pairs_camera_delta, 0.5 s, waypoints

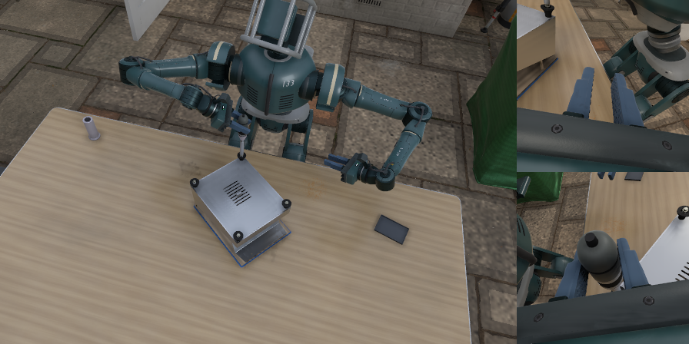R -41 -155 1343, 81 38 44, -6 81 -58, 32. L 255 -43 1426, -79 -33 51, 59 -61 53, 22. Base. Camera 1332, 6 -58 -81

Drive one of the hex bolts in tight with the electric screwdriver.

R: position x=+0 y=+4 z=+5 rotation rx=+0.0 ry=+0.1 rz=+0.0 grip=-32 | L: position x=+0 y=+0 z=+0 rotation rx=-0.2 ry=-0.1 rz=-0.1 | base forward=+0 left=+0 turn_left=+0.0
